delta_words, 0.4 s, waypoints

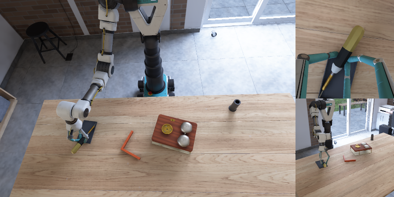R -498 1005 302, -12 96 -24, -91 -1 41, 18, tips 0 -25 198, 4 10 195, -3 10 195. Base. Camera 1808, -8 86 50, 100 9 0

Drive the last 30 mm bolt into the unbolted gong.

R right 1 up 2 away 1 tipaway 4 cw 2 tipleft 8 open 1t500532488i479480487m520480487 B500500500
